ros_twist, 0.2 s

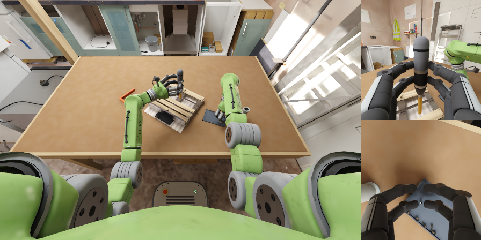R 514 -279 789, -32 -11 -94, -35 94 0, 11, tips 18 -15 130, 18 13 130, -18 13 131, -18 -13 131. L 621 5 1003, 57 -82 1, -82 -57 0, 23, tips 18 20 145, 18 -19 145, -18 -19 146, -18 20 146. Base. Head 0 58. Camera 103 0 1454, 53 0 -85, 0 -100 0

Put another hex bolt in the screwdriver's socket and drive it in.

right_twist: {linear: {x: 0.005, y: 0.002, z: -0.018}, angular: {x: 0.00, y: 0.00, z: 0.00}}
right_gripper: {position: 0.007}
right_thumb: {thumb_x: 0.000, thumb_y: 0.001, thumb_z: -0.005}
right_index: {index_x: 0.000, index_y: -0.018, index_z: -0.010}
right_middle: {middle_x: 0.000, middle_y: -0.026, middle_z: -0.011}
right_ring: {ring_x: 0.000, ring_y: 0.025, ring_z: -0.011}
left_twist: {linear: {x: 0.000, y: 0.000, z: 0.000}, angular: {x: 0.00, y: 0.00, z: 0.00}}
left_gripper: {position: 0.008}
left_thumb: {thumb_x: 0.000, thumb_y: 0.000, thumb_z: 0.000}
left_index: {index_x: 0.000, index_y: 0.000, index_z: 0.000}
left_middle: {middle_x: 0.000, middle_y: 0.000, middle_z: 0.000}
left_ring: {ring_x: 0.000, ring_y: 0.000, ring_z: 0.000}
cmd_vel: {linear: {x: 0.000, y: 0.000}, angular: {z: 0.00}}
head: {pan: 0.00, tilt: 0.00}
